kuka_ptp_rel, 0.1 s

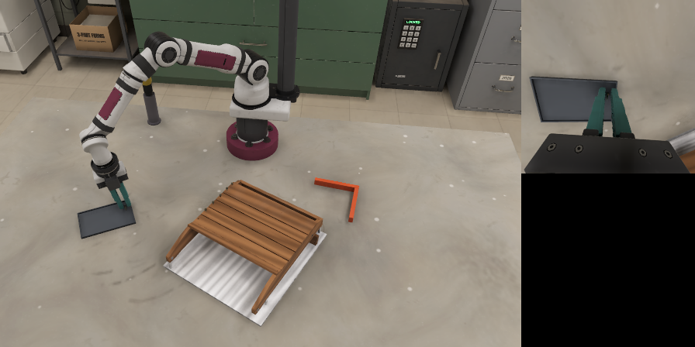R joints 45 56 79 -14 60 -92, 328 -323 17, -5 9 -99, -48 87 10, 10. Camera 1177 185 997, -72 -10 -69, -13 99 0

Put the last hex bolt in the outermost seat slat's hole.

GRIP(0.3)
